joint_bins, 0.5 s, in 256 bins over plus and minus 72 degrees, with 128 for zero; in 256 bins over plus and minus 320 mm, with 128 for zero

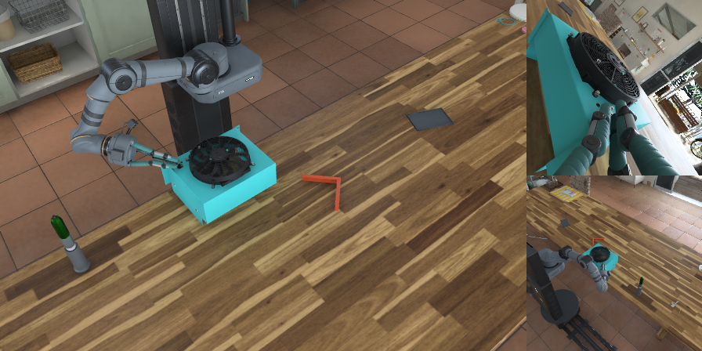R joints 43 49 65 80 0 131 -112, 382 -350 153, 73 66 -19, 14 12 98, 9. Torso joints 669. Base. Camera 1430 -741 1205, -57 39 -72, 60 80 -4

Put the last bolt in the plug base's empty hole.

131 124 130 130 131 124 129 12 132 128 128 128
